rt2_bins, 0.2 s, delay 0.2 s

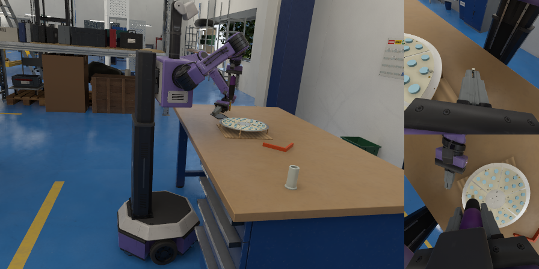R 434 38 285, 6 17 -98, 94 -35 0, 35. L 367 121 80, -71 -58 -40, -63 78 -1, 2. Base. Camera -311 -1701 523, 30 91 -29, 95 -29 8

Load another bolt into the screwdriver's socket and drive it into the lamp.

0 128 128 128 128 128 128 255 128 128 128 128 128 128 255 128 128 128
